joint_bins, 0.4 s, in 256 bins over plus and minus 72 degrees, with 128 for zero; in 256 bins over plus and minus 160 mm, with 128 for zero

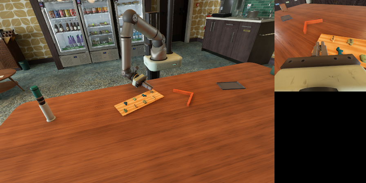R joints 56 52 0 119 81 71 9, 435 -205 40, 71 61 -34, 65 -76 0, 6. Torso joints 472. Base. Camera 1220 -443 522, -84 15 -53, 22 97 -8

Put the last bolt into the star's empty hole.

128 129 128 128 128 128 127 8 128 128 128 128
